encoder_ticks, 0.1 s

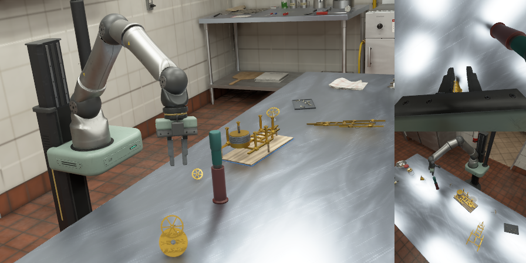R joints 12 37 -13 80 -1 57 28, 612 -248 922, 6 -18 -98, 77 64 -7, 24. Torso joints 430. Base. Camera 1371 -1309 1443, -52 80 -32, 85 51 -9
2187,2467,1903,2955,2039,2697,2367,24,430,0,0,2048

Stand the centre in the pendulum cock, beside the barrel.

2209,2546,1881,2851,2037,2718,2393,24,430,0,0,2048
